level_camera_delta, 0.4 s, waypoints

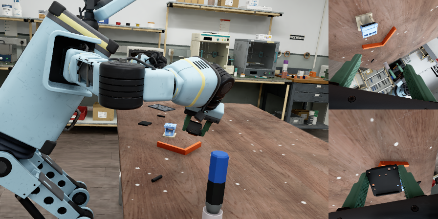R 119 281 924, -18 85 49, -97 -22 3, 51. L 35 236 1370, 28 60 -75, 78 -60 -18, 75. Base. Camera 422, 2 23 97, 100 -7 0

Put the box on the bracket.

R486482595528502512486 L508476487454507466499 B500500500
